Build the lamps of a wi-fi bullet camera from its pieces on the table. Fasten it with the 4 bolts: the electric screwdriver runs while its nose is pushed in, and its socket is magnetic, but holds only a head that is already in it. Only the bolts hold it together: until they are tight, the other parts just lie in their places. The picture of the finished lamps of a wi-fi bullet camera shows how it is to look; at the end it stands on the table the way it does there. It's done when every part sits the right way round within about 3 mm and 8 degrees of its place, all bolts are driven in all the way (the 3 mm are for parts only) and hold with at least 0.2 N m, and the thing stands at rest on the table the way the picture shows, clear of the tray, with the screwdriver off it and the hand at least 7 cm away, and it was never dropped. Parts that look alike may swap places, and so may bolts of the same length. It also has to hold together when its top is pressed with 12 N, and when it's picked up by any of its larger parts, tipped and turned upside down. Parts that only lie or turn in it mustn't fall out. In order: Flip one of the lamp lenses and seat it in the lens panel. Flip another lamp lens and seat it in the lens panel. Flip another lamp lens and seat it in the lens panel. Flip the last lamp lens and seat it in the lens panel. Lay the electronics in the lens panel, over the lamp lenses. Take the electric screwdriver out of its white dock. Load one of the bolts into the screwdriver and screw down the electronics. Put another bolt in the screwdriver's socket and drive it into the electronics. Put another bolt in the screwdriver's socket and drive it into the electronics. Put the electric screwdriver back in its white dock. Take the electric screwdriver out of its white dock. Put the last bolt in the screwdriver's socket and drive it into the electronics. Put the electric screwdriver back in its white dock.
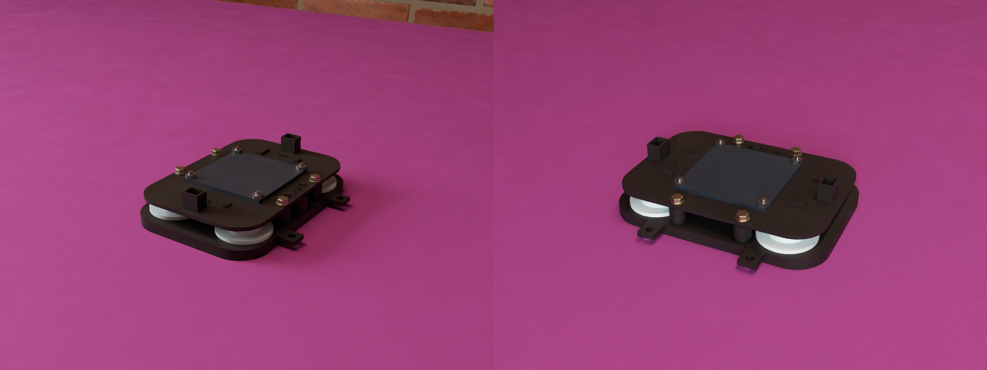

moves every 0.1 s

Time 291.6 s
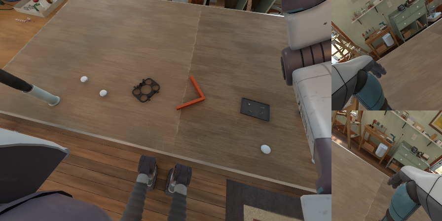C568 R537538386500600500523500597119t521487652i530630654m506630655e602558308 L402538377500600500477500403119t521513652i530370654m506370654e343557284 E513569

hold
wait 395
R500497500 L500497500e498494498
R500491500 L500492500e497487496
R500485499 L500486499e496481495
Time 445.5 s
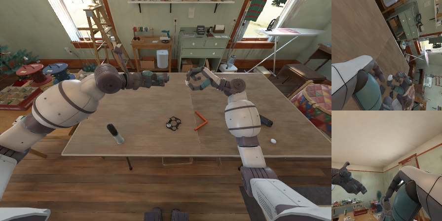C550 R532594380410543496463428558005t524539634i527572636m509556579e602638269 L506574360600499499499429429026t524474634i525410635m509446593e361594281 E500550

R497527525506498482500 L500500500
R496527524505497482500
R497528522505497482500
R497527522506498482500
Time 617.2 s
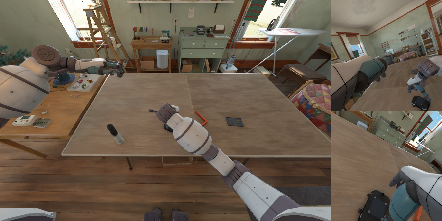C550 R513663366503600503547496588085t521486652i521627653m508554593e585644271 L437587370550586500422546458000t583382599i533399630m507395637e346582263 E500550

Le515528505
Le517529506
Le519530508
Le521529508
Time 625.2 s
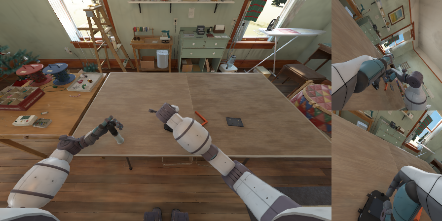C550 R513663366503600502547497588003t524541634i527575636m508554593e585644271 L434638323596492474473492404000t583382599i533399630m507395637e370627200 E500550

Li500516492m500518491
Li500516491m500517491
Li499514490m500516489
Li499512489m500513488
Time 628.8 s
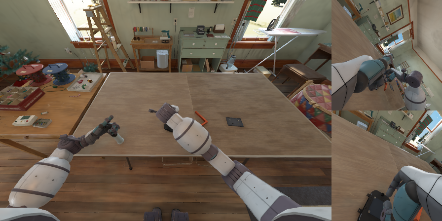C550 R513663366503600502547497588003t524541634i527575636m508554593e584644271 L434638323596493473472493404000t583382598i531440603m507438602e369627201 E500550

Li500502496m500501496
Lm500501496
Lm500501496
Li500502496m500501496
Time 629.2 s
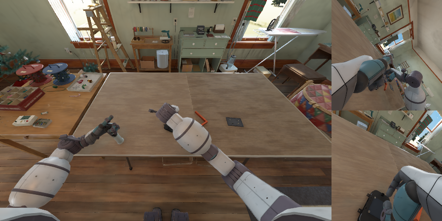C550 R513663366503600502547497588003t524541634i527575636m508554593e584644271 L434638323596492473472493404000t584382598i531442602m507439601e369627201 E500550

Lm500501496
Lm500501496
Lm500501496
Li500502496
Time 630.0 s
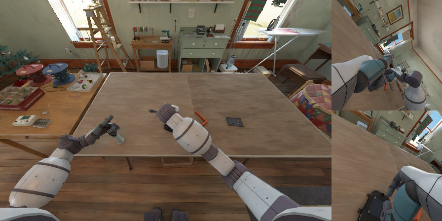C550 R513663366503600502547497588003t524541634i527575636m508554593e584644271 L434638323596492473472493404000t584382598i531443601m507441600e370628201 E500550

Li500502496
hold
Lm500501496
hold
hold
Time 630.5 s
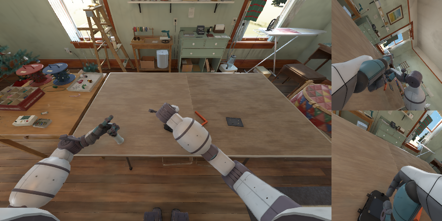C550 R513663366503600502547497588003t524541634i527575636m508554593e584644271 L434638323596492473472493404000t584382598i531444600m507442600e370628201 E500550

Lm500501496
hold
hold
Li500501496
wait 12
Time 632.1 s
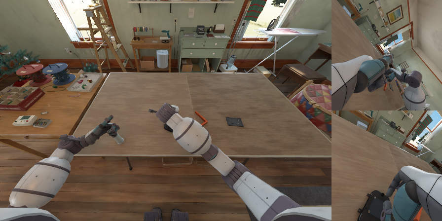C550 R513663366503600502547497588003t524541634i527575636m508554593e584644271 L434638323596492472472493404000t584382598i531444600m507442599e370628201 E500550

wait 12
Lm500501496
hold
hold
hold
Li500501496
hold
hold
hold
hold
hold
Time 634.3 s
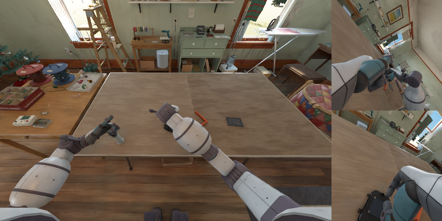C550 R513663366503600502547497588003t524541634i527575636m508554593e584644271 L434638323596492472472493404000t584382598i531444600m507442599e370628201 E500550

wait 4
R500500500
R502500500
R507500500500498500500 L497502500
R516501501500495501500 L499502502
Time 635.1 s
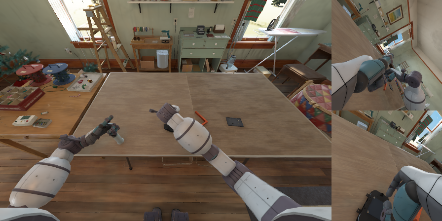C550 R515663366503600503546496589003t524541634i527575636m508554593e586644271 L434638323596492472472493404000t584382598i531444600m507442599e370628201 E500550

R527502502499493501500 L500502503
R540504503499490502500e545489486 L501500503
R548505503499488503500 L501498502m500501496
R552505502499487503500 L500494501i500501496
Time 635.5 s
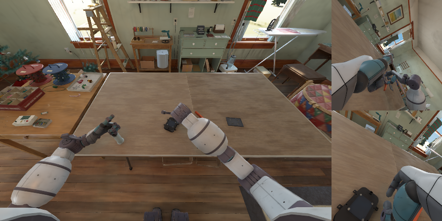C550 R530665367500600501533499594003t524541634i527575636m508554593e603640265 L436638324596492473472492404000t584383598i531445600m507443599e370628202 E500550

R552503502499487503500e556477479 L500488501m500501496
R553502502499487503500 L499483501i500501496e492492498
R553503501499487503500 L499479501m500501496
R553505500499487503500 L500474500i501501496m500501496
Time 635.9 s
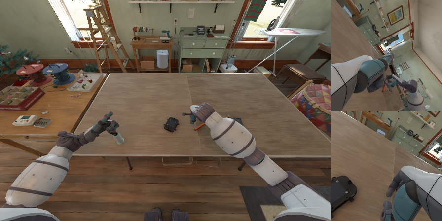C550 R552666368497600499515501599003t524541634i527575636m508554593e626629256 L436631325596491473473492404000t585383598i531446599m507445597e368626202 E500550

R553505500499487503500 L500467500
R553503502499487503500 L500461500i500501496m500501496e485484499
R552502502499487503500 L500457501i500501496m500501496
R551503501499487504500 L502457502501499499500
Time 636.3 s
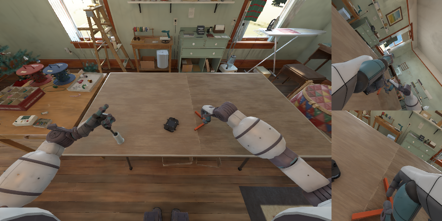C550 R574668369494600497495502600003t524541634i527575636m508554593e644615249 L435615326596492474473492404000t586383598i531447598m507446595e362620202 E500550

R552504501498487504500 L504458502501499498500i500501496m501501496e491492503
R554503502498487503500 L506457503503499495500m501501496
R555502503499487503500 L508456504504499491500i500501496m500501496e505507506
R555501504499487503500 L510455505505498488500m500501495
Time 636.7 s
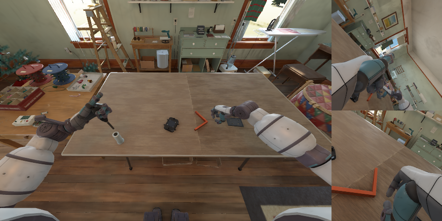C550 R596669369491599494475504597003t524541634i527575636m508554593e656600244 L438596327596485475474497403000t586383598i531447598m507448594e361619204 E500550

R554501504499487503500 L512456505506498486500i500501496
R552501502499487503500 L514460505507497485500
R551499502499487503500 L516464505507497484500i500501496m500500495
R550499502499487503500 L515470505507497484500e548540514
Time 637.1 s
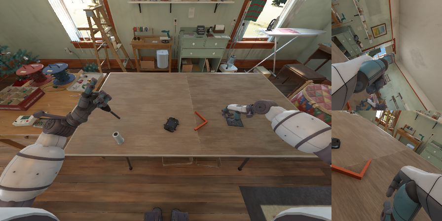C550 R619669370489599491457504590003t524541634i527575636m508554593e660592244 L443578329591468476479512403000t586384598i531448597m507449593e372631208 E500550

R550500502498487502500 L514477505507497484500i500501496m500500495e557543515
R550502501498487502500 L514480505507497484500i501501495
R546504502499488502500 L515483505508497484500m500500496
R537508503499490501500 L516488505508497484500m500500496e567532516
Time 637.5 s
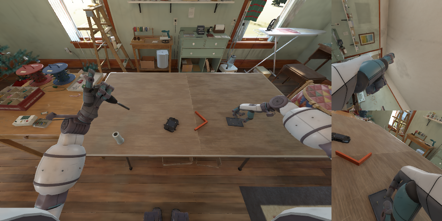C550 R640669371487598487440502580003t524541634i527575636m508554593e658593249 L449568331583450475487526404000t587384598i531449596m507449592e396647215 E500550

R526512504499493500500 L516494506507497483500
R515516503499496500500 L516501505507498484500m501500495
R507515501 L515505504507498485500
R502510499 L512506503506498488500
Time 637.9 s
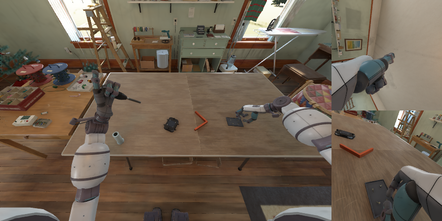C550 R648675372487598486435502576003t524541634i527575636m508554593e654597255 L455567333570434472499538407000t587384598i531449596m507450591e425657219 E500550

L508504502504498491500m500500495
R500501499 L504502501503499496500i500501495
L501501500502500498500
Lm500500495
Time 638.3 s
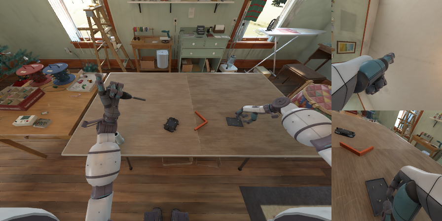C550 R648676372487598486435503576003t524541634i527575636m508554593e654597256 L457568334564429470504542409000t587384598i531450596m507450591e436659222 E500550

hold
hold
hold
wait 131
R499501499
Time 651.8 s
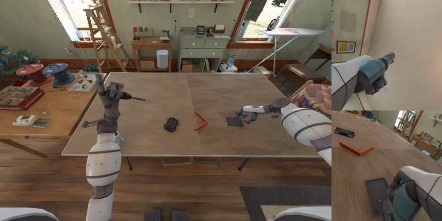C550 R648676372488598486435503576003t524541634i527575636m508554593e654597256 L457568334564429470504541409000t587384598i531450595m507451590e436659221 E500550

R497502497
R493505494
R490507492499500500500
R491509493
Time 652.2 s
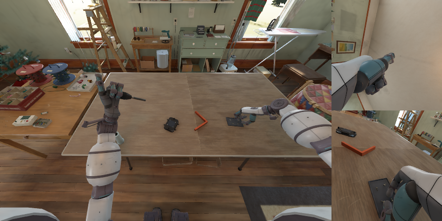C550 R645678370488598485435503576003t524541634i527575636m508554593e654598253 L457568334564429470504541409000t587384598i531450595m507451590e436659221 E500550

R494509495
R497508498
R500504500
hold
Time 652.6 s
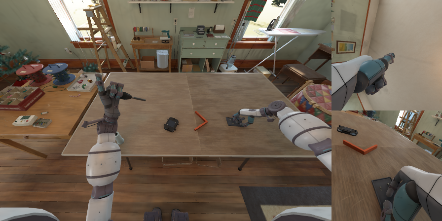C550 R644681368488598485435504576003t524541634i527575636m508554593e654599253 L457568334564429470504541409000t587384598i531450595m507451590e436659221 E500550

hold
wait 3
R500501500
R499504501
R499506501
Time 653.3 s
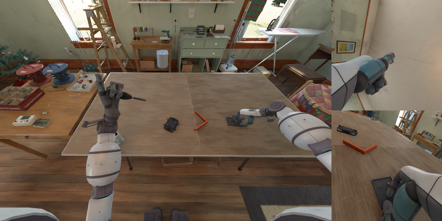C550 R644682369488598485435504576003t524541634i527575636m508554593e653600253 L457568334564429470504541409000t587384598i531450595m507451590e436659221 E500550

R499505500
R500503499
hold
hold
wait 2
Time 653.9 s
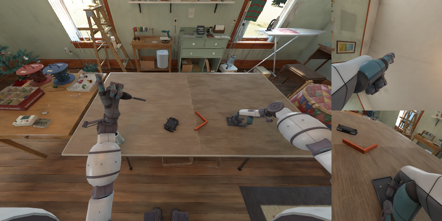C550 R643683369487598485435503576003t524541633i527575635m508554593e653600253 L457568334564429470504541409000t587384598i531450595m507451590e436659221 E500550

Rt500499500
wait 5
Rt500502499i500498499m500500498
Rt501505498i501496498m500499496
hold
Rm500500496
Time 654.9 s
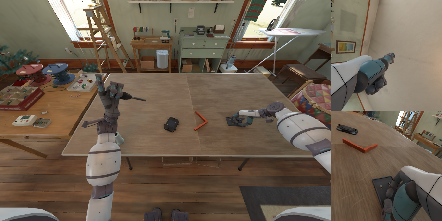C550 R643683368487598485435504576000t525545631i528571633m509553590e653600253 L457568334564429470504541409000t587384598i531450595m507451590e436659221 E500550

R501501500t500502500i500498500m500500496
Rm500500496
R500500500t500502500m500500496
Rt500502500i500498500m500500496
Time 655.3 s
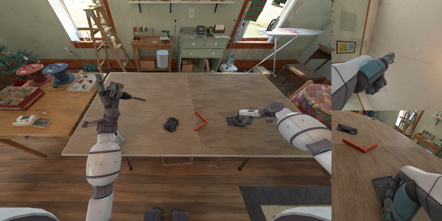C550 R643683369488598485435504576000t525547631i528570633m509554584e653600253 L457568334564429470504541409000t587384598i531450595m507451590e436659221 E500550

Rt500502500m500500496
Rt500502500m500500496
Rt500502500i500498500m500501497
hold
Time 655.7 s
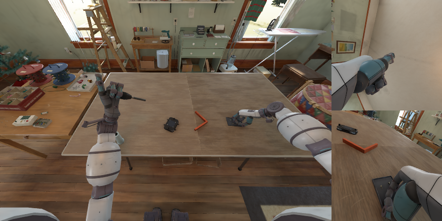C550 R643683369488598485435504576000t525549631i528568633m509554579e653600253 L457568334564429470504541409000t587384598i531450595m507451590e436659221 E500550

Rt500502500m500502499
R500501500
R500502499t499500500i500499500m500500501
R500503499m500499503
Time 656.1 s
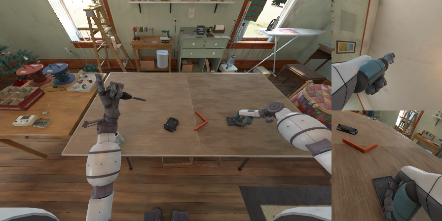C550 R643683369488598485435504576000t525550631i528567633m509555580e653600253 L457568334564429470504541409000t587384598i531450595m507451590e436659221 E500550

hold
Rm500500502
Rt500501501i500500501m500500502
hold
hold
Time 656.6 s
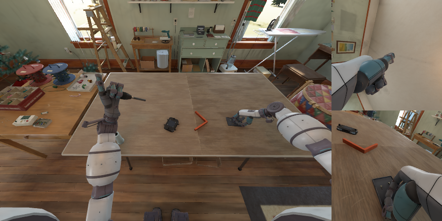C550 R643683369488598485435503576000t525550632i528567634m509555583e653600253 L457568334564429470504541409000t587384598i531450595m507451590e436659222 E500550

Ri500499500e495508499
R500503500
R500501500
R500499500t500501500
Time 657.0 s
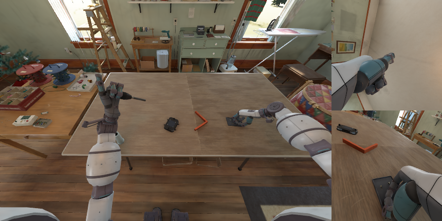C550 R643683369488598485435504576000t525550632i528567634m509555583e652602253 L457569334564429470504541409000t587384598i531450595m507451590e436659221 E500550

R500496499i500498500
R500495499
R500495499
Rt500502499
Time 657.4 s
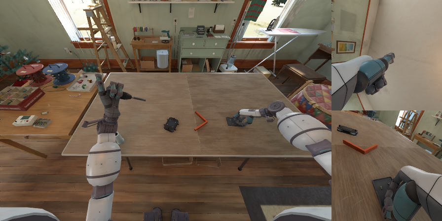C550 R643681368488598485435504576000t525550632i528567635m509555583e652601252 L457568334564429470504541409000t587384598i531450595m507451590e436659221 E500550

Ri500498499
hold
hold
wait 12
Rt501502499
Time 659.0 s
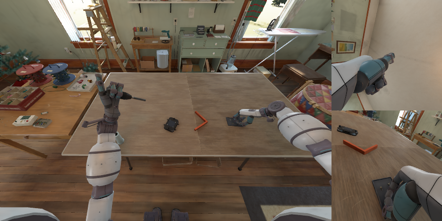C550 R643681368488598485435504576000t524550632i528566635m509555583e653601252 L457568334564429470504541409000t587384598i531450595m507451590e436659221 E500550

hold
hold
hold
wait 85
Rt501502500
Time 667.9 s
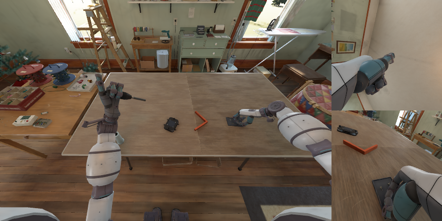C550 R643681368488598485435504576000t525550632i528566635m509555583e653601252 L457568334564429470504541409000t587384598i531450595m507451590e436659221 E500550

hold
R500499500
R500496500i500497498
R500491499
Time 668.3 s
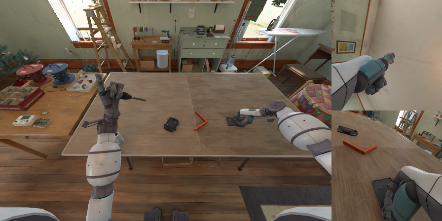C550 R643680368488598485435504576000t525551633i528567635m509555583e653601252 L457569334564429470504541409000t587384598i531450595m507451590e436659221 E500550

R499486499
R495482499502499499500
R486480499504497498500
R475480498507496496500
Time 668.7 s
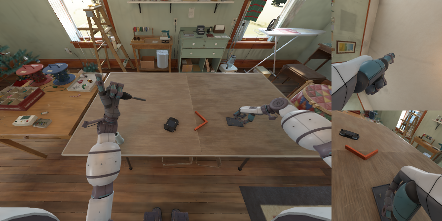C550 R639672368491599488433502574000t525551633i528567635m509555583e656598249 L457569334564429470504541409000t587384598i531450595m507451590e436659221 E500550

R466481497510494495500t500502499
R460481495513493494500
R457481494514492494500
R454481494514492494500e510488483
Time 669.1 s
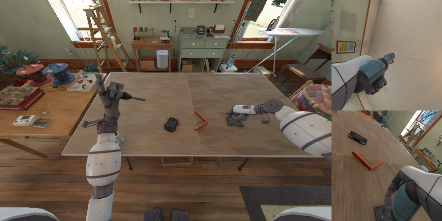C550 R622664367501600507426496567000t525551633i528567635m509555583e660594240 L457568334564429470504541409000t587384598i531450595m507451590e436659221 E500550

R454480496514492493500
R454481497514491493500
R454483496514491494500
R455484496514492494500
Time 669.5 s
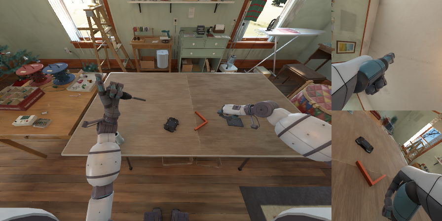C550 R603656366510596528417492556000t525551633i528566635m509555583e662591236 L457568334564429470504541409000t587384598i531450595m507451590e436659221 E500550

R455485495514492493500
R454485495514492493500
R454485495514492493500
R455485496514491493500
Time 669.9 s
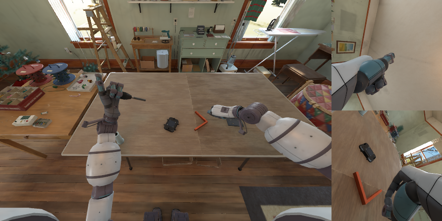C550 R584649365516586548411492544000t525551633i528566635m509555583e660595235 L457568334564429470504541409000t587384598i531450595m507451590e436659221 E500550

R456485497514491493500
R456486497515492493500e483528500
R455487497515492493500
R455486496514492493500
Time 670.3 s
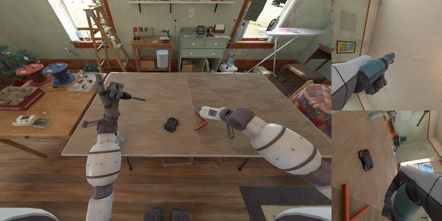C550 R564643365517572567405494531000t525551633i528566635m509555583e653606235 L457568334564429470504541409000t587384598i531450595m507451590e436659221 E500550

R455485497514491493500
R456487496515491492500
R457488497515492492500
R457487498515492493500e474528506
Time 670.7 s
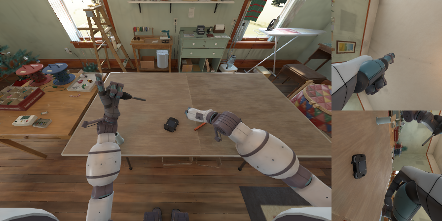C550 R545636364515554583402500518000t525551633i528566635m509555583e644618238 L457568334564429470504541409000t587384598i531450595m507451590e436659221 E500550

R457487500515491493500
R458488500515491492500
R459488500515491492500
R459489499515491492500
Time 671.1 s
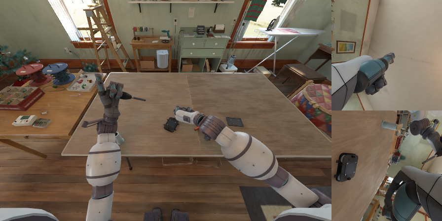C550 R527630364509533594401509506000t525551633i528566635m509555583e634627242 L457568334564429470504541409000t587384598i531450595m507451590e436659221 E500550

R458489499515492493500
R458491498514492493500
R459492497514491492500
R459490498515491492500
